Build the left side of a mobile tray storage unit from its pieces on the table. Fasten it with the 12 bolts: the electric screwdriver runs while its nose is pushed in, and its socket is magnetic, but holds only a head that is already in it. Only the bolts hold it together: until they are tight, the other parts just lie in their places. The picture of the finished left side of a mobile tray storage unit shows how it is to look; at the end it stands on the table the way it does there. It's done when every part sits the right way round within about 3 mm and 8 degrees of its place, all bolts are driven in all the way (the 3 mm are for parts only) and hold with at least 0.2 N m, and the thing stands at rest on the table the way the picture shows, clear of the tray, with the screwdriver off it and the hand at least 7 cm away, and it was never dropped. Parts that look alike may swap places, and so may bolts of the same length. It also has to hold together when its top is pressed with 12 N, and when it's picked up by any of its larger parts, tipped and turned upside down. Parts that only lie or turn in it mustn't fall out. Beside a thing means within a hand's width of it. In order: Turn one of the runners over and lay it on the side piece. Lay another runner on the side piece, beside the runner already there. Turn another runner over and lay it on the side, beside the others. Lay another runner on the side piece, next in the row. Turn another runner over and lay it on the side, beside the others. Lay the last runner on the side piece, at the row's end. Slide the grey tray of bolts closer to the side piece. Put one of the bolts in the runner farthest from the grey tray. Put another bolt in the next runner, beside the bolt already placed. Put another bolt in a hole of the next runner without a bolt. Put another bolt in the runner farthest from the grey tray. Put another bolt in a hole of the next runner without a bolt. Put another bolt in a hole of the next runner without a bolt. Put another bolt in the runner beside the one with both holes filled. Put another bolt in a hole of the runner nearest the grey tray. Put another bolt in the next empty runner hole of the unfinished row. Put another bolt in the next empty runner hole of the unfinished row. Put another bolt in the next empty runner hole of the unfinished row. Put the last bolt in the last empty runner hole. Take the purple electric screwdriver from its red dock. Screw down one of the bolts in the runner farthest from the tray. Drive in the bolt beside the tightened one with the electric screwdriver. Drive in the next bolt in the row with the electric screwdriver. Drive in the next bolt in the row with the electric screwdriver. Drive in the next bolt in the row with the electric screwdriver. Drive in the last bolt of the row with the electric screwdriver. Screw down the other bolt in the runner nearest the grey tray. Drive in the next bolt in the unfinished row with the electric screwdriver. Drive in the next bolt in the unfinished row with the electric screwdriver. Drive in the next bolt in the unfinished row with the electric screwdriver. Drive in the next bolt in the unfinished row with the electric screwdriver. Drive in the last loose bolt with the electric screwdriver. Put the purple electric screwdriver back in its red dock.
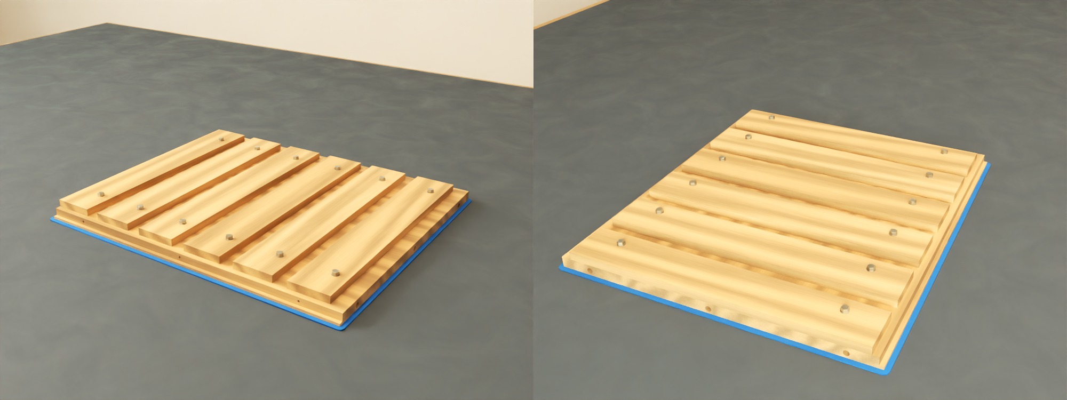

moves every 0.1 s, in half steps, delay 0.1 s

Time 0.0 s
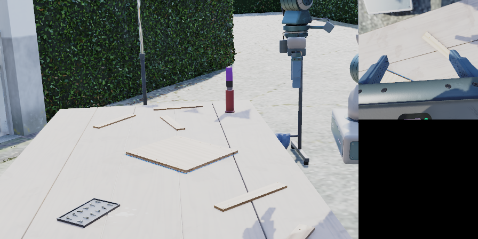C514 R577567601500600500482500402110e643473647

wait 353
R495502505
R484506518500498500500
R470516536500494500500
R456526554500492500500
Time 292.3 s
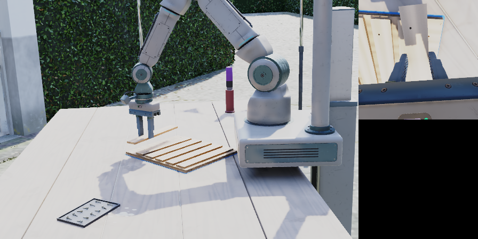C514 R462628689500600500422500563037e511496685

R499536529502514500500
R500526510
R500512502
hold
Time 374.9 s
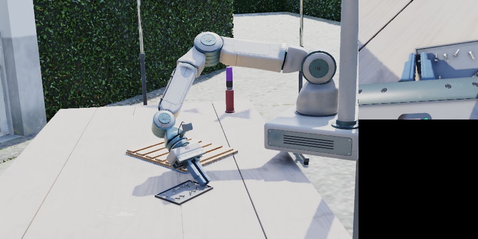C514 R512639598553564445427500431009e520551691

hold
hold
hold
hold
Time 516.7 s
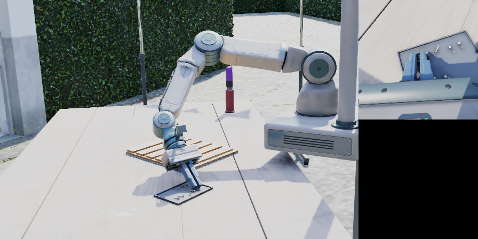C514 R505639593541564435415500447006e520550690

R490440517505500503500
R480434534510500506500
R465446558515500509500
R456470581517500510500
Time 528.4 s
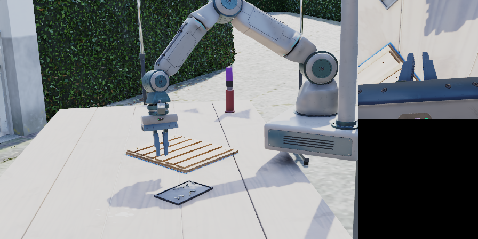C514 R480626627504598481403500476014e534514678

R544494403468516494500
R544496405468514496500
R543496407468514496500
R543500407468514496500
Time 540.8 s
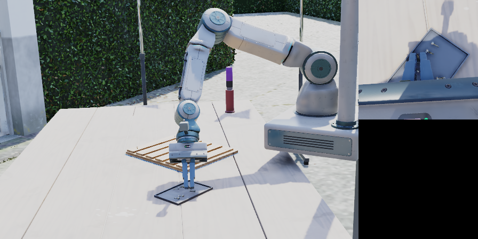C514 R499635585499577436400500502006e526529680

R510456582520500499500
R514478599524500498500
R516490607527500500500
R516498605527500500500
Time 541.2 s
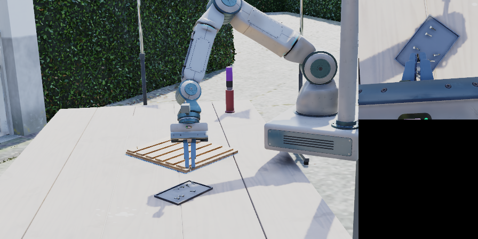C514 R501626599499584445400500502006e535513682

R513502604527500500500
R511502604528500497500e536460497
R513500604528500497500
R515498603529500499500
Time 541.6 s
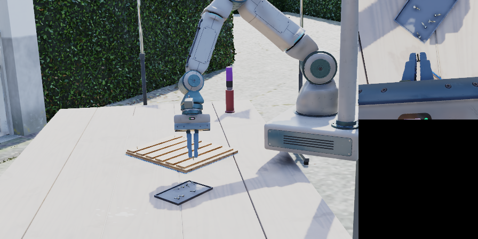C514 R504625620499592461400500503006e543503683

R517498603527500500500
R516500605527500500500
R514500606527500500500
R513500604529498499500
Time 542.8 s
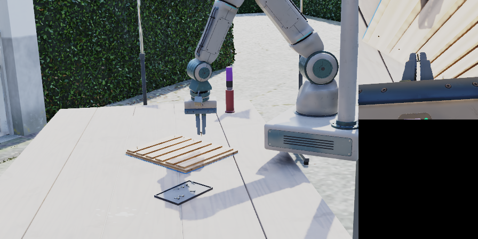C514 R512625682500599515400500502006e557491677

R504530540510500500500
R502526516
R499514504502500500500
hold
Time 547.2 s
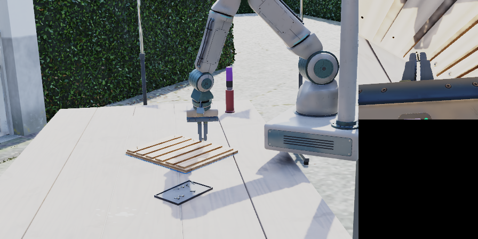C514 R514634691501598520400500502006e550496676

R502508500
R504506501
R506504507
R508506508
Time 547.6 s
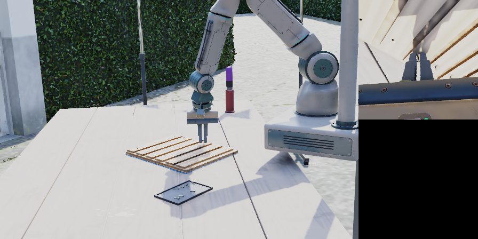C514 R514635691500598519400499502006e549497676

R508506508502500500500
R504506507514502499500
R501504504526502498500
R500504500534500498500
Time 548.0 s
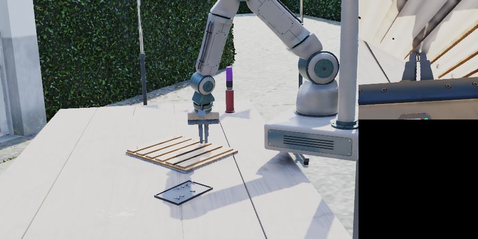C514 R514636692500597524400499502006e549498674

R500504498537500499500
R501506496537500499500e495540396
R501506496533500498500
R501506498520500499500
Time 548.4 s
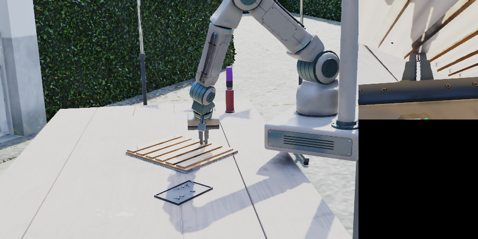C514 R514636691501588548400500502006e548504652

hold
hold
hold
hold
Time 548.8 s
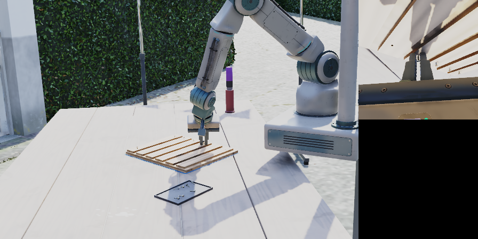C514 R514636691501585553400500502006e548507645

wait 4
R500502498508500500500
R500502498515500501500
R499502496514500499500
hold
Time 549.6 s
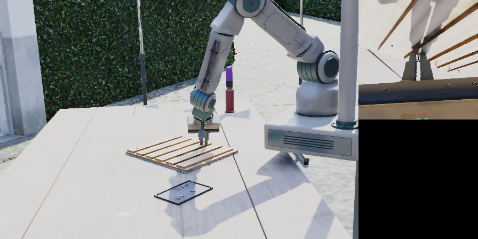C514 R514636691501581559400499503006e548510640

hold
hold
hold
hold
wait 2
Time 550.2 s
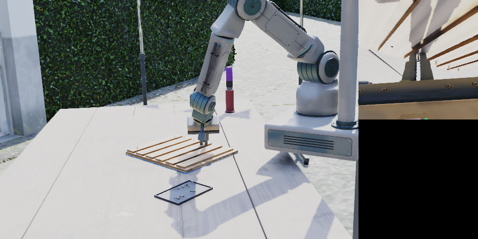C514 R514636691502580560400500503006e548510640

hold
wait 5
R500502500
R500496500
R500490500498500500500
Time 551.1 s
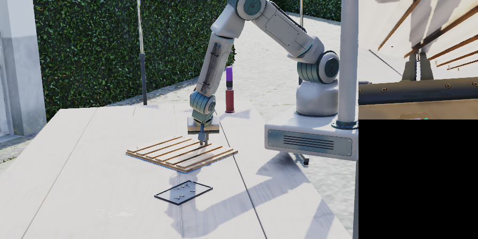C514 R514636691502580560400500503006e548510640

R500486502496500501500
R500486502490500500500
R501490504482500500500
R501492506471500501500
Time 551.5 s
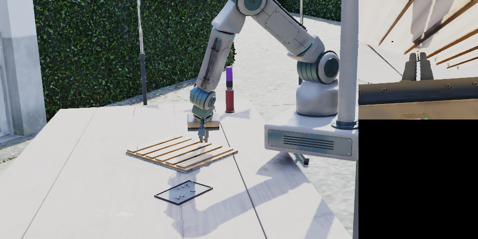C514 R514634691501583556400500502006e549507643

R501492504465500500500
R501490504461500501500
R501490504461500501500
R499492504465500500500
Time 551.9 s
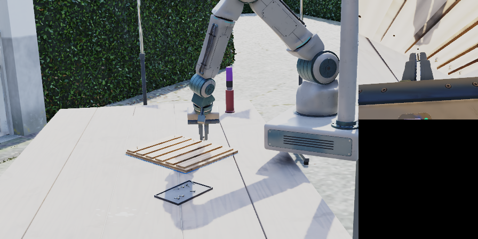C514 R515632692501594535400500502006e550499659

R499494504473500500500
R499496502482500500500
hold
hold
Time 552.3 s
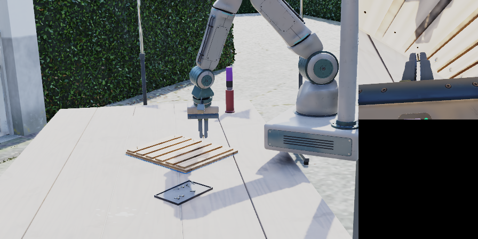C514 R514631693500598519400500503006e553494678

hold
hold
hold
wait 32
R500504498
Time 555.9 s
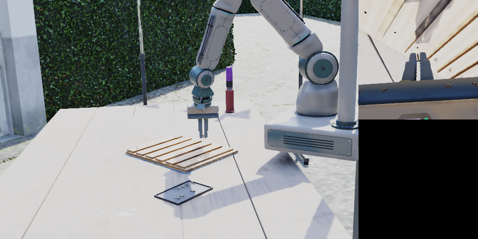C514 R514631693500598519400500502006e552494678

R499512496
R499518494
R499520494502500500500
R499516494
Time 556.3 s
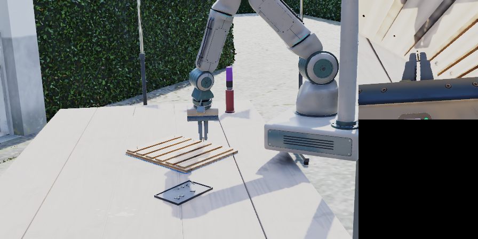C514 R514634692500598519400500502006e551496677

R499512496
R500506502
R501504506
R503506505
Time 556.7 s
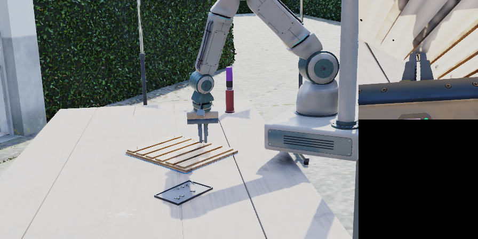C514 R514635691500598520400500502006e549497675

R506506507
R506508507506500499500
R501508506518500498500
R498508500529500499500
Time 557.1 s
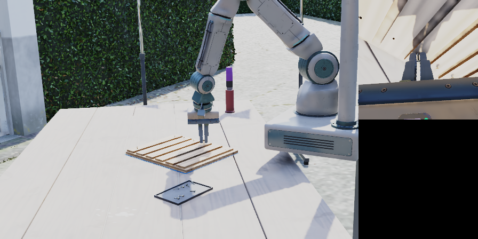C514 R514636692500598522400500502006e549498674

R497504497537500499500
R499506496537500499500
R501506496535500500500
R503506497527500502500
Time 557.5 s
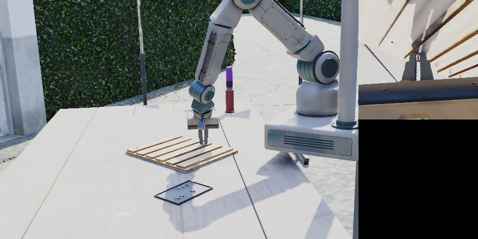C514 R514636692501589545400500502006e548503653

R501506498515500501500
hold
hold
hold
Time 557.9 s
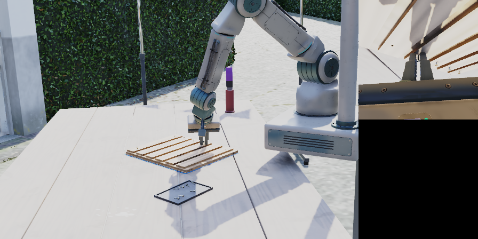C514 R514636691501584554400500502006e548508642

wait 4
R502502500506500499500
R501502498514500499500
R501502498514500499500
R501502498506500501500
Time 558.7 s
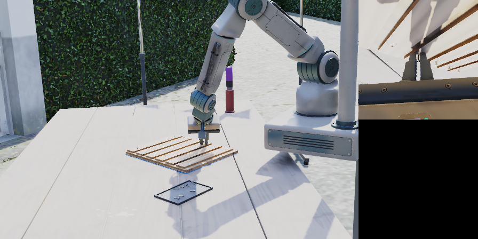C514 R514636691501581559400500502006e549510638

hold
hold
hold
hold
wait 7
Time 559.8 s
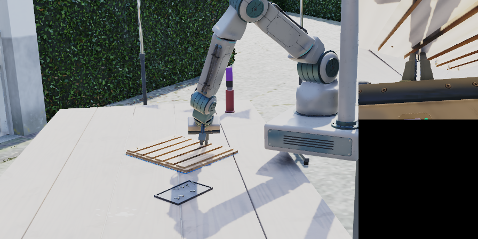C514 R514636691501580560400499502006e549511636

hold
hold
hold
hold
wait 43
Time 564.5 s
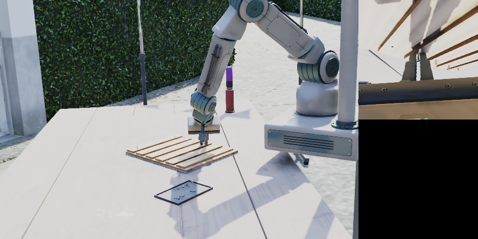C514 R514636691501580560400499502006e549511636

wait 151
R500500498500500498514e497496511
R500500498500500498510
hold
R502500500
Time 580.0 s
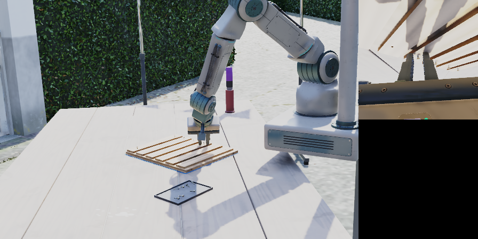C514 R514636691501580560400500502016e549511637

hold
R500490498498500500500
R498474492496500501500
R496462476488496501503
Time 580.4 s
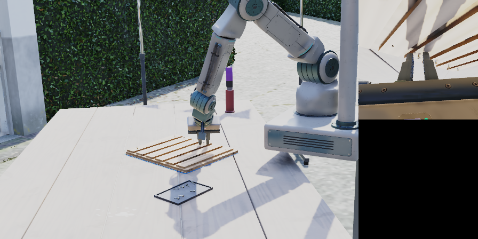C514 R514635690501580560400500502016e549510638

R492462452477492499500
R488472435469490499500
R486486425465488498500
R485496421464488497503
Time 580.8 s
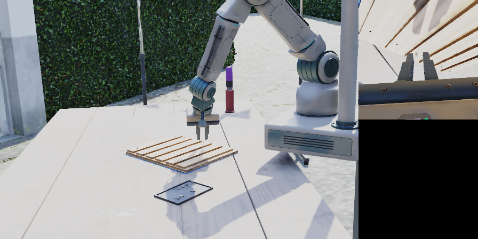C514 R513628680498589546400500497017e554500646

R486498419462488497495
R487498421462488497500
R487498423462486497500
R485498421462486495500
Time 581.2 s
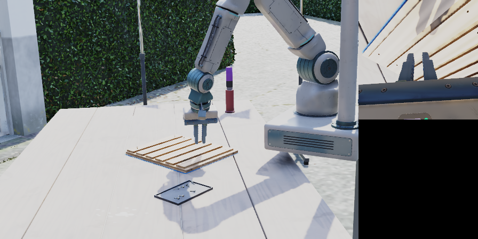C514 R510628663497598519401500486014e555495660

R484496419461486493500
R485494421461488491500
R487496423463488491500
R490498424463488491500e466524570
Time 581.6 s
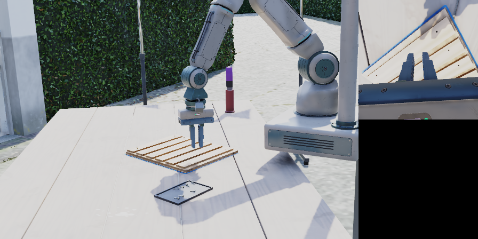C514 R507627649501600497402500479014e552495669

R491500424463486491500
R488496427463486491500
R488494425462486489500
R487494423462488487500
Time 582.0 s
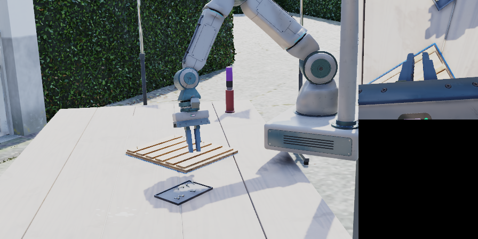C514 R505626634509596473405500469014e545501681

R485496423464488486500
R483500422464488486500
R483500422464488486500
R483502424465488484500
